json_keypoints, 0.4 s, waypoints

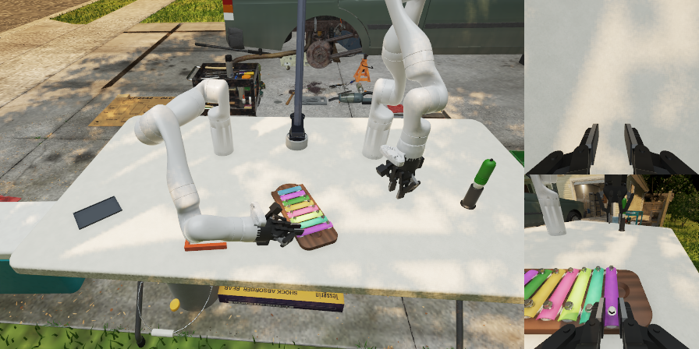R 553 -8 45, -37 86 -36, 92 40 2, 16. L 420 320 112, 0 0 -100, -91 -40 0, 34. Camera 1209 -29 790, -78 -9 -62, -9 100 -3
{"right": {"points": [596.7, -110.6, 88.8, 536.2, -15.0, 45.1, 569.1, -0.6, 45.8]}, "left": {"points": [419.9, 320.3, 231.5, 395.4, 308.9, 111.6, 444.3, 330.6, 111.5]}}

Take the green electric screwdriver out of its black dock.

{"right": {"points": [565.7, -120.7, 123.2, 515.6, -20.9, 77.7, 538.0, -12.3, 78.1]}, "left": {"points": [416.7, 342.9, 274.4, 384.1, 332.7, 154.5, 449.3, 351.9, 154.4]}}
